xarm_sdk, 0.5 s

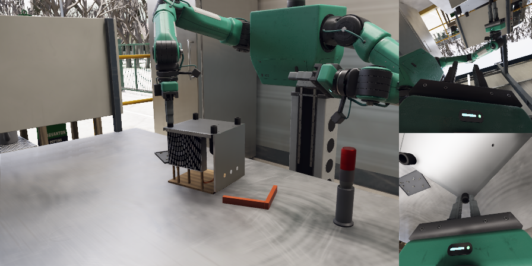R 669 -44 212, 0 0 -100, 49 87 0, 18. L 474 295 338, 0 -100 0, 87 0 50, 37. Camera 1343 864 438, -64 -73 -24, -75 67 -3
right.set_servo_cartesian([669.1, -43.6, 212.3, 179.7, 0.0, 150.3])
right.set_gripper_position(141)
left.set_servo_cartesian([473.7, 294.9, 338.3, 89.8, 59.9, -0.3])
left.set_gripper_position(290)

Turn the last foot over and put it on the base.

right.set_servo_cartesian([669.4, -43.7, 212.3, 179.7, 0.0, 150.3])
right.set_gripper_position(280)
left.set_servo_cartesian([473.7, 294.9, 338.2, 89.9, 60.0, -0.2])
